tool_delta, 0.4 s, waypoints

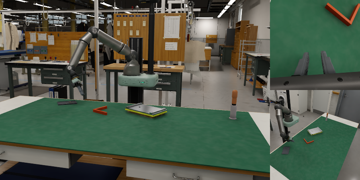R -408 442 2046, 46 83 -32, -5 -34 -94, 27. Base. Camera 532, 0 20 98, 100 -1 0

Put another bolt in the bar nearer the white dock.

R445475464486528541497 B500500500
